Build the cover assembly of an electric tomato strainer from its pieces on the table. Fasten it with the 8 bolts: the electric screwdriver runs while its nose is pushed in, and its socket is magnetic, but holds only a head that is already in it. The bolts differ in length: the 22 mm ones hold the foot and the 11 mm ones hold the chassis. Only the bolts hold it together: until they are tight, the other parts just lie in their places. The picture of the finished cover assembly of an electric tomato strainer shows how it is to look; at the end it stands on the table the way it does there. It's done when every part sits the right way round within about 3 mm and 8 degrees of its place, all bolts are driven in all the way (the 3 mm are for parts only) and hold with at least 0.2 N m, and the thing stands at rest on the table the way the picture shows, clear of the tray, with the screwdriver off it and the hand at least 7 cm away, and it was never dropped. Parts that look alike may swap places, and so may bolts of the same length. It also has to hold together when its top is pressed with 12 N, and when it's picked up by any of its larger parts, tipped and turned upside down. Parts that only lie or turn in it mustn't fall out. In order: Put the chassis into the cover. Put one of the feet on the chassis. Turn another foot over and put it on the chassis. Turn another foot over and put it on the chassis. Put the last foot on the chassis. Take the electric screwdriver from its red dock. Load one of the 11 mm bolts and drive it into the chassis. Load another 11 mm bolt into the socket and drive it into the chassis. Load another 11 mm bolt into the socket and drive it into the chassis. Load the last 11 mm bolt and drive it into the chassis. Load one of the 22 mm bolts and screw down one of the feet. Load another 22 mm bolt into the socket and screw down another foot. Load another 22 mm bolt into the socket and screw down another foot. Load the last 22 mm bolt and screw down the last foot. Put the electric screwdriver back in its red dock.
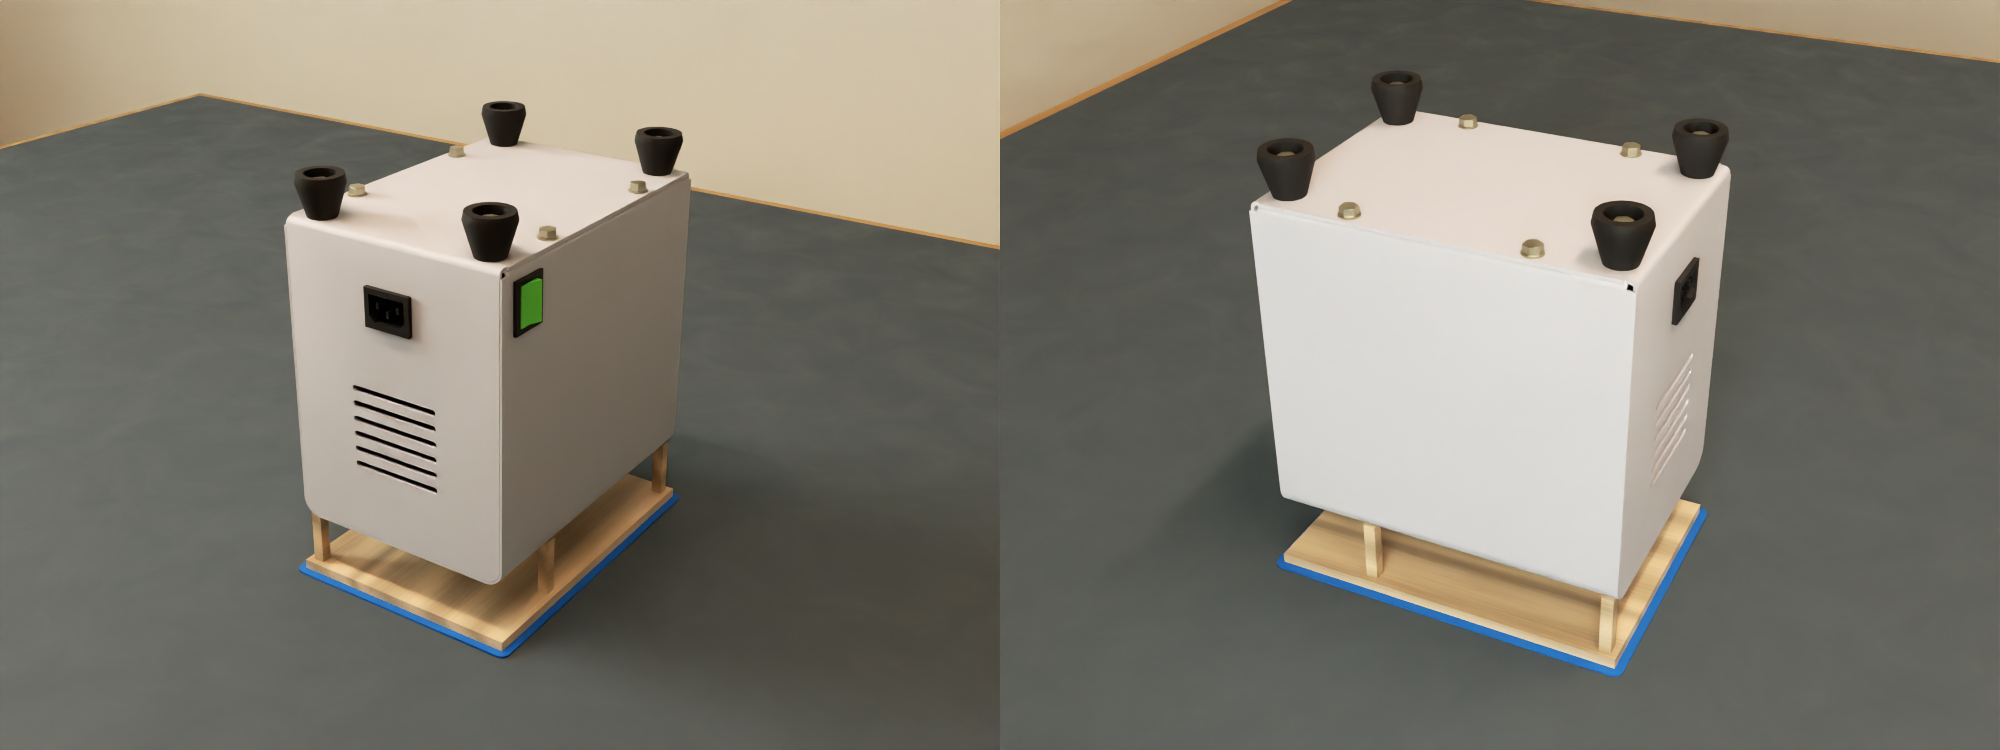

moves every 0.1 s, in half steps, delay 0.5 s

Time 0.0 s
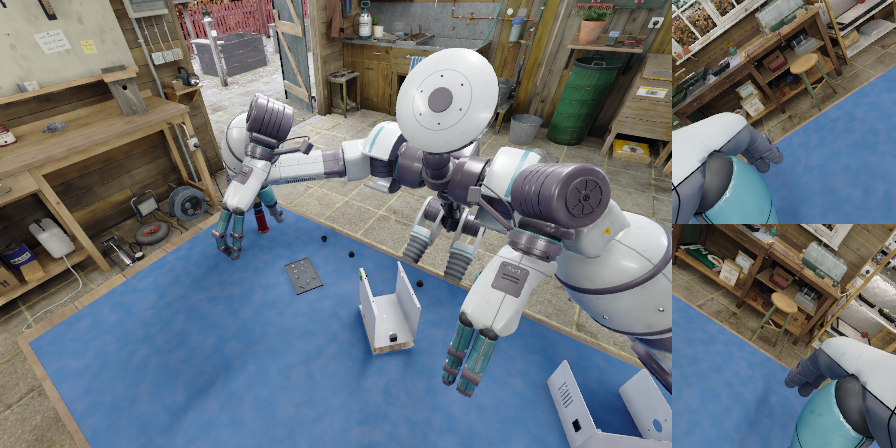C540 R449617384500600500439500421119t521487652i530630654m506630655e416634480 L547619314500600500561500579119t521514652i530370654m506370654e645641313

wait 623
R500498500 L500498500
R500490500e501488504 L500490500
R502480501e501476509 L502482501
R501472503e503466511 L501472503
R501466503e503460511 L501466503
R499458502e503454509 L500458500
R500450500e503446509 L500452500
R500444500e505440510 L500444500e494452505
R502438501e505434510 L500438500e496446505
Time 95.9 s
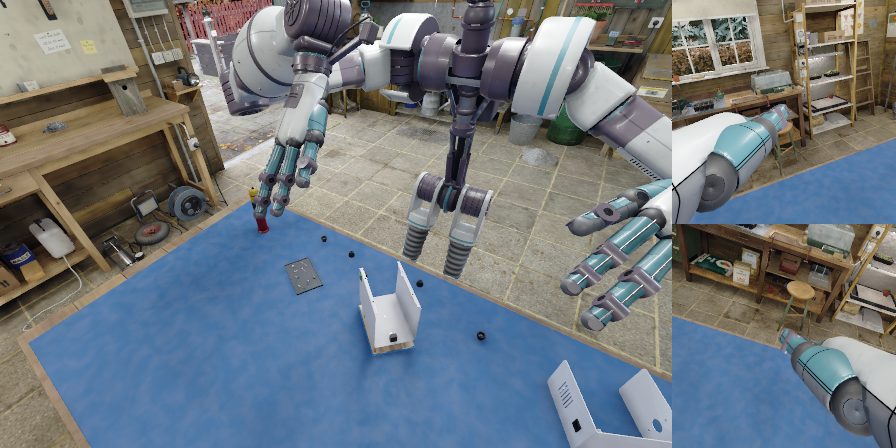C540 R493575368531595498430521431033t572628592i537674624m507689626e434566474 L575580318454587519567520571034t572372592i537326624m506310626e700608361

R584550474500508481500 L560568508516494524500
R583554476500508481500 L561570505516492522500
R584554474499508483500 L561568505516492522500
R582556473501508484500 L561566506518490522500
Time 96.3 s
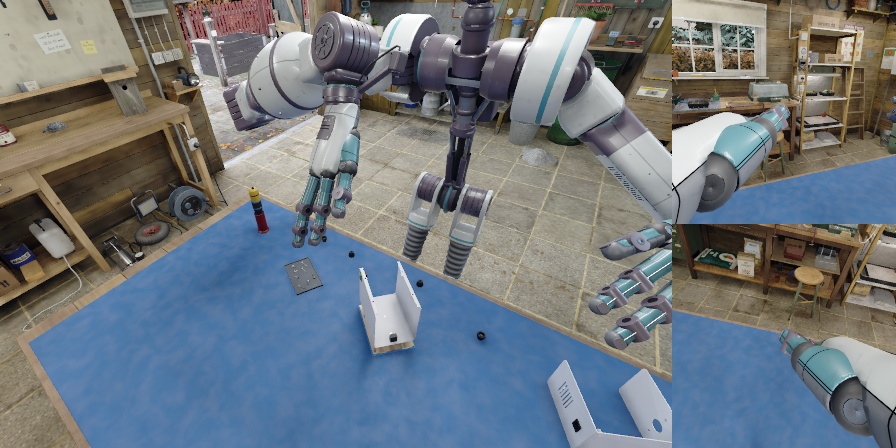C540 R511587361542591496430530436033t572628592i537674624m507689626e439575463 L588593320438574527563526573034t572372592i537326624m506310626e701635384

R584556474502510482500e542558461 L560568508519488521500
R586556474500510481500 L558570508517486520500
R587556475499508483500 L555568505517486520500
R588556473499508483500 L553566504517486518500
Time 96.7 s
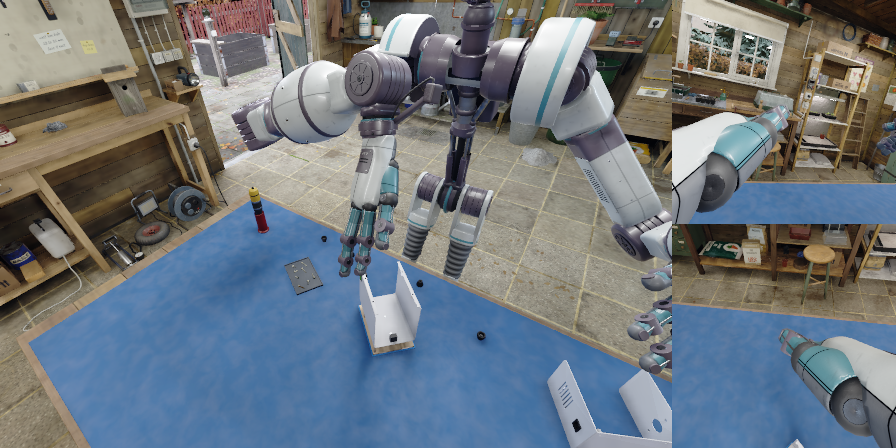C540 R530597355553584493430539440033t572628592i537674624m507689626e446584453 L601607321425559530553528580034t572372592i537326624m506310626e697652407

R584556472499510483500 L555566505518484516500
R584560472499510483500 L558566508519482514500
R586560473500510481500e555566477 L558564510519480514500
R587560475500510481500 L555562511517480512500
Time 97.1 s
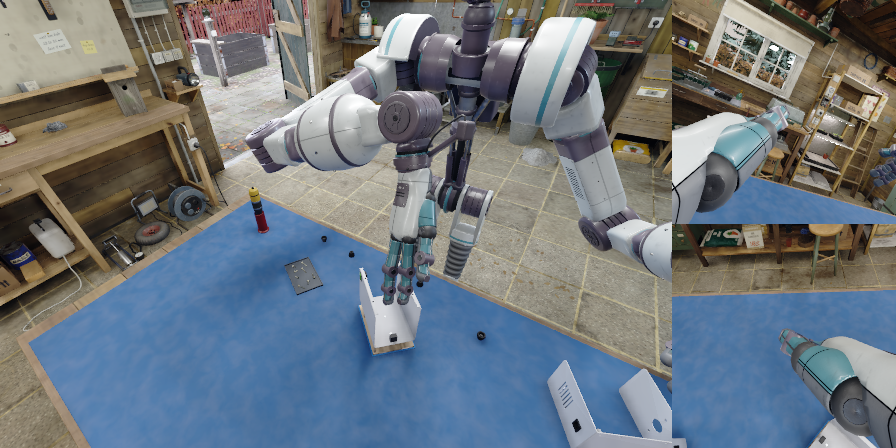C540 R549609349563577490432548444033t572628592i537674624m507689626e455596445 L613621322413542528540524588034t572372592i537326624m506310626e692661427

R585560476499510483500 L555562511517480512500e473514565
R582556473499510483500 L555562511518478510500
R580558471499508483500 L554564509518478508500
R583560469499510483500 L551564510518478508500e499494558
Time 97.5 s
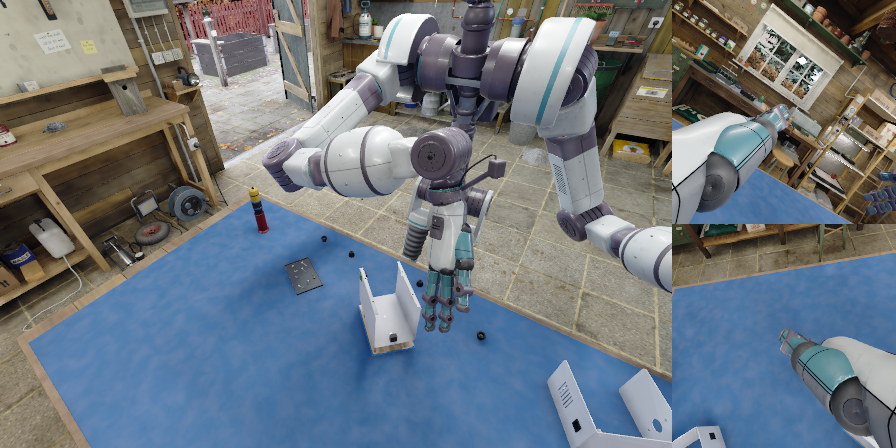C540 R565620343571569486435556448033t572628592i537674624m507689626e463605440 L624633323407529522527517595034t572372592i537326624m506310626e688665439

R585558470499510483500 L553564510519478506500e528478563
R586556473499510483500 L555564513520476504500e552464567
R584554474499510483500 L557562514518476503500e545464562
R584554474499510483500 L554562515518476503500e541462557
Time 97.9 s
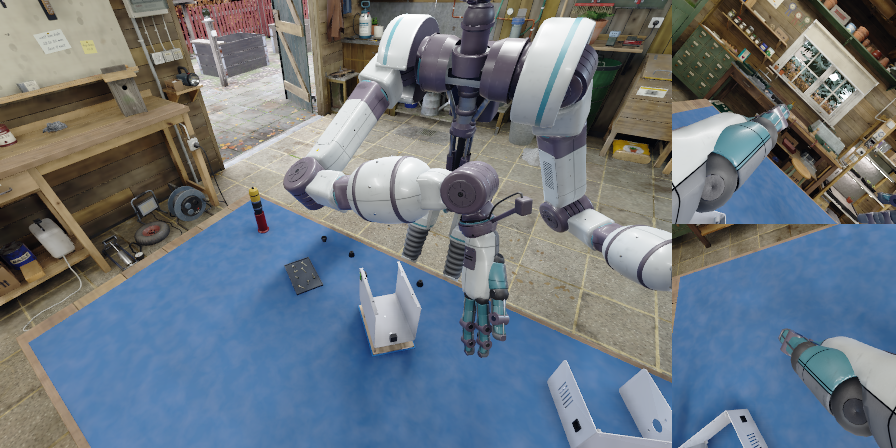C540 R586634337579558481441565453033t572628592i537674624m507689626e479621434 L637647325402518508508504600034t572372592i537326624m506310626e682668457

R585550470499510483500e569534494 L544564514518478503500e531468549
R587558471499510483500e549510478 L536576513516480503500e531468541
R575564473500510487500e522478463 L513574511512484502500e521480527
R557566478499506491500e505454458 L494564505e517484512
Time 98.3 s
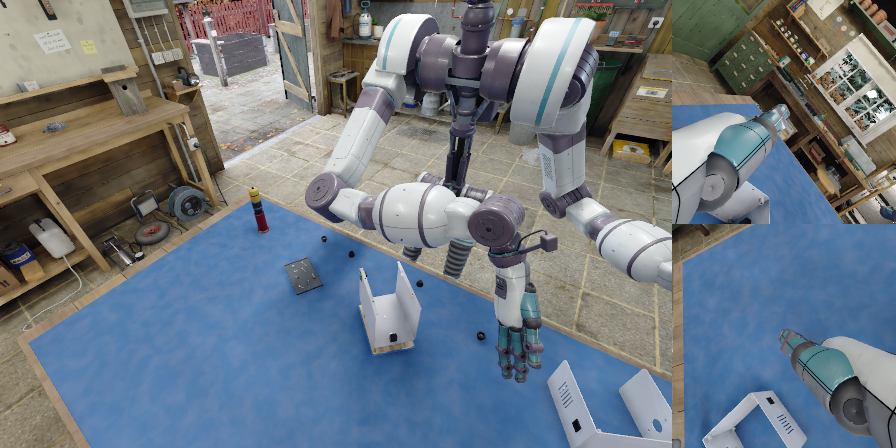C540 R602644331584549477446572456033t572628592i538674624m507689626e490629432 L647660327401515495494491599034t572372592i537326624m506310626e688664467

R535564488e502458467 L484550505503496499500e509492505
R518552495 L484538505
R507528498e506498494 L488520505
R501512503
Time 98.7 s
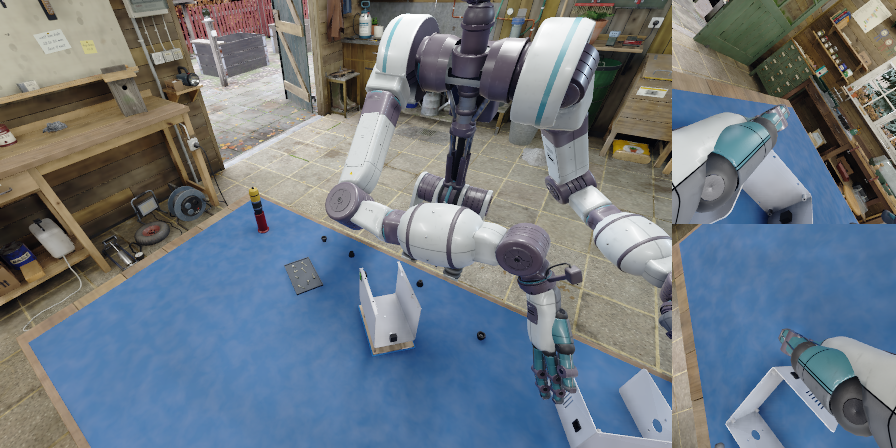C540 R621655325588538471453578459033t572628592i538674624m507689626e504635429 L656674329403513481479479596034t572372592i537326624m506310626e695657477

hold
hold
hold
hold
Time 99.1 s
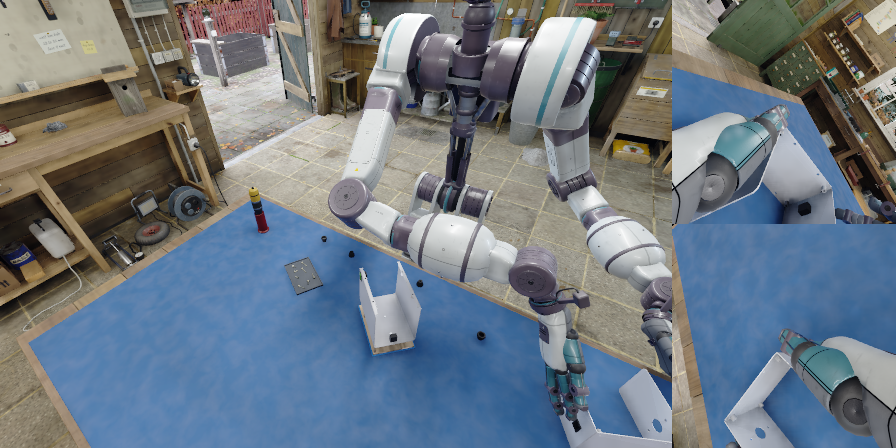C540 R629668322588535470454579460033t572628592i538674624m507689626e506629423 L653685330403513479476478594034t572372592i537326624m506310626e696656479

L500500500
hold
hold
hold
hold
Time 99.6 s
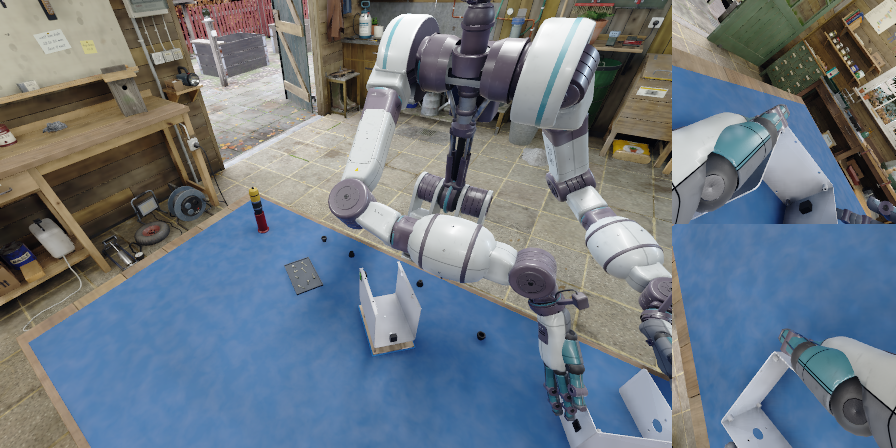C540 R629668322588536470454579460033t572628592i538674624m507689626e506629423 L653684330403514479476478595034t572372592i537326624m506310626e696656479

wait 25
R503500499
R513500498 L491500503
R528502498 L477500507
R532502498 L472500508
R528502498 L475500505
R523500499 L478500504e508494500
R521502498 L476502503i501497496e517490499
R524502497501500498500i500502497 L474502502i501499497e521488494
R526502498 L474500502i501504503m500501501
